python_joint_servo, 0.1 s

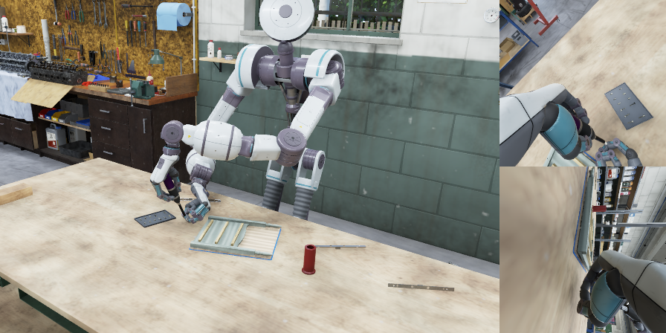R joints 25 33 -39 106 9 -25 -40, 674 -87 781, 83 -13 -55, 22 97 10, 0, tips 24 51 133, 28 66 135, 9 54 84. L joints 76 9 -63 75 47 -93 41, 738 -100 923, -43 12 -90, -88 19 44, 23, tips 21 -30 153, 33 -73 154, 9 -74 155. Torso joints 526. Base. Camera 1916 1053 1608, -78 -53 -33, -56 82 3
right.servo_j([0.438, 0.569, -0.682, 1.843, 0.154, -0.440, -0.698])
right.gripper.move(0.000)
right.move_thumb(0.024, 0.051, 0.133)
right.move_index(0.028, 0.066, 0.135)
right.move_middle(0.009, 0.054, 0.084)
left.servo_j([1.331, 0.161, -1.100, 1.302, 0.819, -1.630, 0.712])
left.gripper.move(0.023)
left.move_thumb(0.021, -0.030, 0.153)
left.move_index(0.033, -0.073, 0.154)
left.move_middle(0.009, -0.074, 0.155)
torso.move(0.526)
base.move(0.000, 0.000, 0.000)

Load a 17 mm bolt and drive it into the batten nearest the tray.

right.servo_j([0.438, 0.568, -0.682, 1.843, 0.153, -0.440, -0.698])
right.move_thumb(0.025, 0.053, 0.131)
right.move_index(0.028, 0.065, 0.134)
left.servo_j([1.316, 0.166, -1.104, 1.320, 0.812, -1.628, 0.722])
left.gripper.move(0.008)
left.move_thumb(0.024, -0.066, 0.141)
left.move_index(0.030, -0.055, 0.147)
left.move_middle(0.007, -0.055, 0.145)
